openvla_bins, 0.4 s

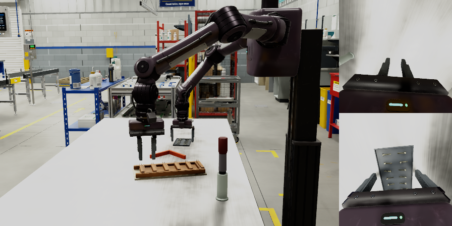R 77 158 2138, 1 98 18, 99 2 -16, 110. L -74 141 1185, 1 98 19, -98 4 -17, 31. Base. Camera 1336, -1 -98 -19

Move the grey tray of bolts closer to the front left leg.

129 131 129 128 128 128 255 128 128 128 128 128 128 72 128 128 128
